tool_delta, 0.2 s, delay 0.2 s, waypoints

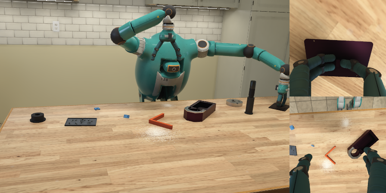R 124 219 1516, 0 100 0, 97 0 26, 126, tips 0 -75 146, 12 74 147, -12 74 147. L 870 525 1696, 0 100 1, -63 1 -77, 10, tips 0 14 130, 12 -13 131, -12 -13 131. Base. Camera 527, 1 28 96, 100 -4 0

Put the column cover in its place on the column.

L500500500500500500491t500495498i500507499m500506498 B500500500
